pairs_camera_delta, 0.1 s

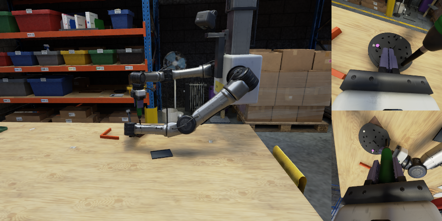R -171 -33 1324, 0 96 30, 56 25 -79, 30. L -212 110 1373, -6 3 100, 100 -3 6, 1. Base. Camera 583, -3 -95 -31

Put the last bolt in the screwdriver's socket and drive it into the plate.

R: position x=+2 y=-2 z=+0 rotation rx=+0.0 ry=+0.0 rz=+0.2 grip=-30 | L: position x=+3 y=+5 z=+2 rotation rx=-0.6 ry=+0.2 rz=-0.4 grip=+5 | base forward=+0 left=+0 turn_left=+0.0
